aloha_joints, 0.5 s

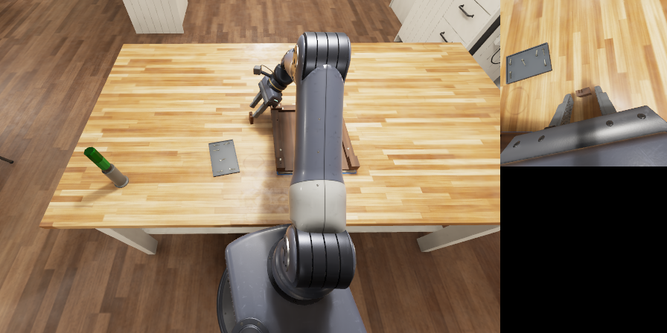R joints 14 66 54 35 73 -119, 638 -20 823, 0 57 -82, 100 -1 0, 44. Torso joints 471. Base. Camera 8 138 1480, 50 -11 -86, -22 -98 0
[0.249, 1.148, 0.950, 0.610, 1.269, -2.068, 0.40, 0.471, 0.000, 0.000, 0.000]

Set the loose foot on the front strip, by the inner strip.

[0.244, 1.204, 0.950, 0.622, 1.221, -2.099, 0.40, 0.471, 0.000, 0.000, 0.000]
